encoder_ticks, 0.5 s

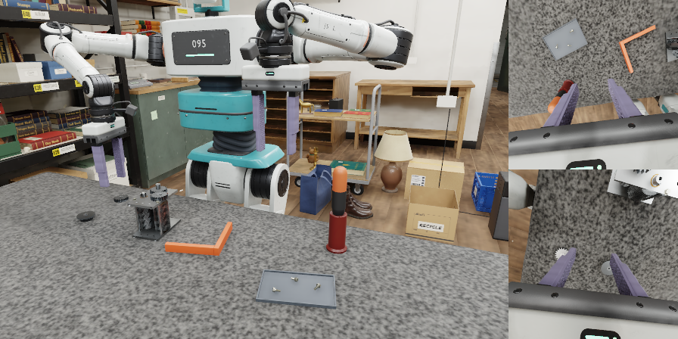R joints 102 39 -121 116 -92 65 -29, 388 -165 110, 1 0 -100, 97 24 1, 70. L joints 81 72 -69 115 93 -103 42, 391 350 253, 0 0 -100, -1 -100 0, 60. Torso joints 390. Base. Camera 1063 647 451, -84 -44 -32, -45 89 -3
3208,2494,670,3373,998,2785,1724,70,2971,2872,1267,3354,3107,877,2526,60,390,0,0,2048

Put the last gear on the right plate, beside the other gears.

3149,2716,642,3406,899,2776,1441,70,2978,2871,1269,3353,3111,870,2528,60,386,0,0,2048
